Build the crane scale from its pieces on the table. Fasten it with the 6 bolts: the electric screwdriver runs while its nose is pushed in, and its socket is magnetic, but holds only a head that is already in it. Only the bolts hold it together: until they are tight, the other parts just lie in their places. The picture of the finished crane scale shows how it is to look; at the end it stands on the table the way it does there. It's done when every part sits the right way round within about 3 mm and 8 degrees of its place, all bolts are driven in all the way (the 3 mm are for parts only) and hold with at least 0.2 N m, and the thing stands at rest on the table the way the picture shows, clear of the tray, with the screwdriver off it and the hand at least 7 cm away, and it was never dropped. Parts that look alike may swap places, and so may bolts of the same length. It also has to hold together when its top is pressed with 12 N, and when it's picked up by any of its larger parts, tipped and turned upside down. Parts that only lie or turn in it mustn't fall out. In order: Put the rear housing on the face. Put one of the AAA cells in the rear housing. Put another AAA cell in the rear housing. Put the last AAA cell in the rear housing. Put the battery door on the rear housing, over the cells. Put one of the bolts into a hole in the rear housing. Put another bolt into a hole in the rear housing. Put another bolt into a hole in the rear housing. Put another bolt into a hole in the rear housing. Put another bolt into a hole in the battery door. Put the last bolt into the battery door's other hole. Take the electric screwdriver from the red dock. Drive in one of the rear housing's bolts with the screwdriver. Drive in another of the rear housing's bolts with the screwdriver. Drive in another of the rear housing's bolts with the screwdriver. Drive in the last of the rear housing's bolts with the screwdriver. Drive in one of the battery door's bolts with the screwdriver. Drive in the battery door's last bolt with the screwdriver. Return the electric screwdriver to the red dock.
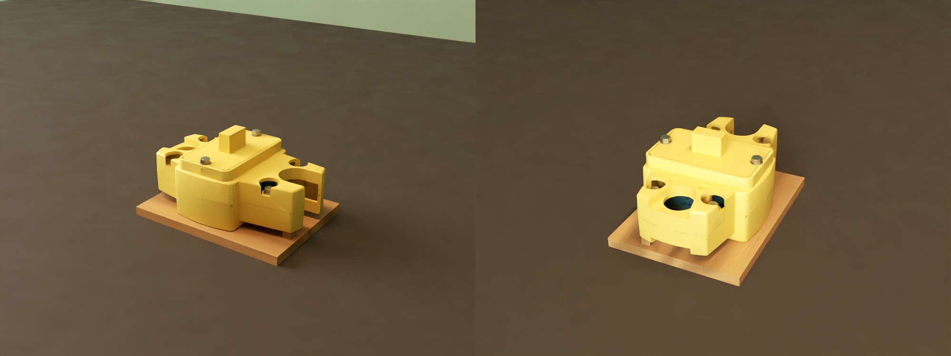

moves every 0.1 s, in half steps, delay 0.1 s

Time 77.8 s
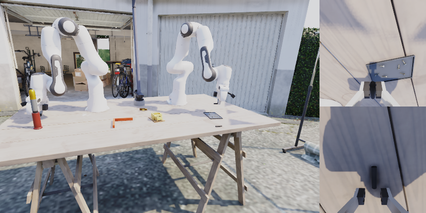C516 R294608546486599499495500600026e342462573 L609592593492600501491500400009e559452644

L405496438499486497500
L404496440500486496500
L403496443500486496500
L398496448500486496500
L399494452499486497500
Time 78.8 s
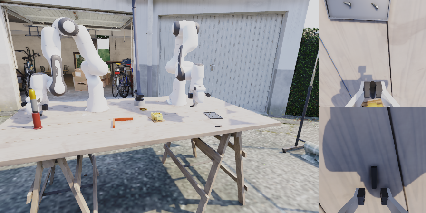C516 R294608546486599499495500600026e342462573 L556588566501600500519500402009e545452641

L387496473501486498500
L386498475501486498500
L386500480502486496500e463508485
L387498484502486496500
L387500484500486496500
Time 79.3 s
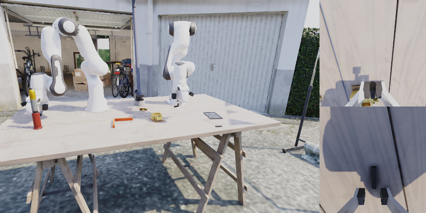C516 R294608546486599499495500600026e342462573 L526588560504600502533500406009e536453637

L391504484500488496500
L401516486501490498500
L415524488500492500500
L447534491
L472536494
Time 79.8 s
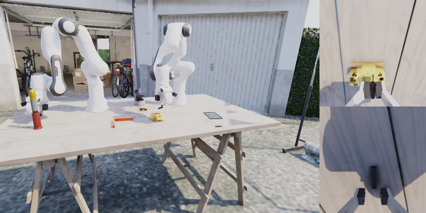C516 R294608546486599499495500600026e342462573 L501591557507600503542500409009e527458630

L493532497
L500522500
L502512501
hold
hold
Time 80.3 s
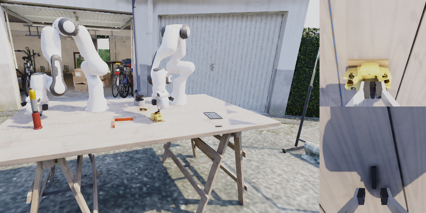C516 R294608546486599499495500600026e342462573 L499597556506600502542500409009e525461626

hold
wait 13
L500502500501498498500
L500506496502498496500
L501508494503500497500
L500510496503502497500
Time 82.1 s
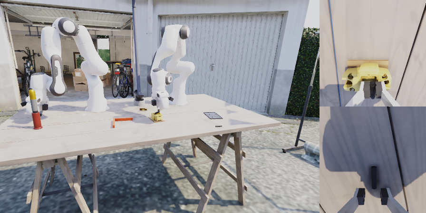C516 R294608546486599499495500600026e342462573 L499599556508600504543500410009e525461625

L499510497502500496500
L498510499
L498508499
hold
L496502498
